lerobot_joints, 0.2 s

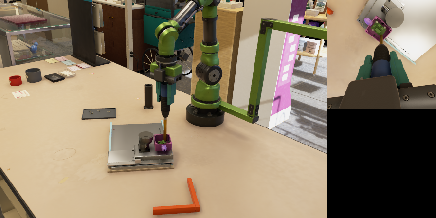R joints 18 2 34 110 -24 80 -22, 323 90 217, 0 1 -100, 25 -97 -1, 32. Camera 991 820 658, -60 -67 -44, -75 66 2
{"j1.pos": 17.7, "j2.pos": 2.1, "j3.pos": 33.7, "j4.pos": 110.3, "j5.pos": -23.6, "j6.pos": 80.4, "j7.pos": -21.5, "grip.pos": 34}

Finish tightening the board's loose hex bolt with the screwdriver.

{"j1.pos": 17.7, "j2.pos": 2.2, "j3.pos": 33.7, "j4.pos": 111.0, "j5.pos": -23.1, "j6.pos": 79.1, "j7.pos": -21.1, "grip.pos": 0}
